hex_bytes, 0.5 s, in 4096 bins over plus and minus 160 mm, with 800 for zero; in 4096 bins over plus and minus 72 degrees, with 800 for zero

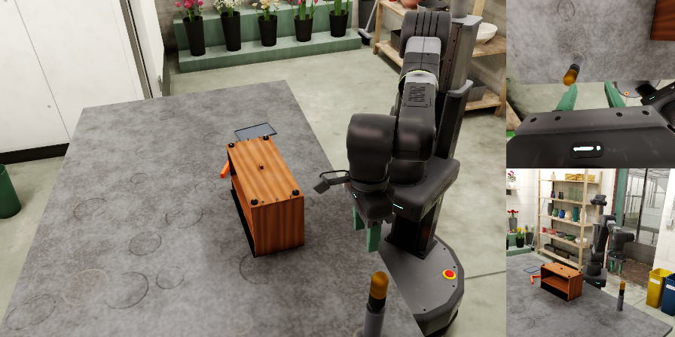R 173 602 585, 5 100 -1, -19 2 98, 52. Base. Camera 867, -5 59 81, 100 8 0

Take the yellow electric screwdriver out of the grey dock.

7C05549607E084E786870800800800
